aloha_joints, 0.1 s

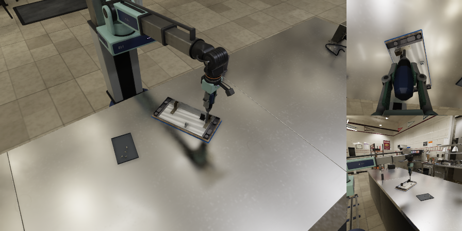R joints -4 96 165 165 0 -96 -8, 836 55 925, 1 0 -100, 20 -98 0, 30. Torso joints 580. Base. Camera 1359 -471 1647, -56 36 -74, 55 84 -1
[-0.068, 1.675, 0.165, 0.165, 0.006, -1.667, -0.134, 0.31, 0.580, 0.000, 0.000, 0.000]

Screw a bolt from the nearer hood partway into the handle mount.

[-0.067, 1.674, 0.165, 0.165, 0.008, -1.666, -0.353, 0.01, 0.580, 0.000, 0.000, 0.000]
